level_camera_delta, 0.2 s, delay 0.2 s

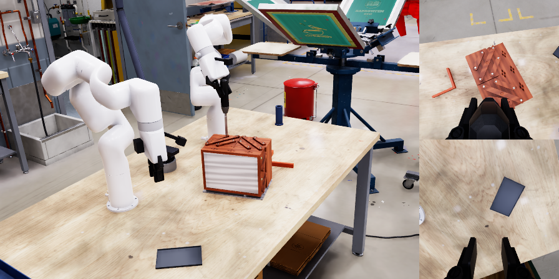R -209 618 1230, 0 100 0, 43 0 -90, 34. L 22 508 1704, 37 85 -38, -71 -1 -70, 32. Camera 907, -3 39 92, 100 7 0

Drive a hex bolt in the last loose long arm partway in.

L502500500500500500468
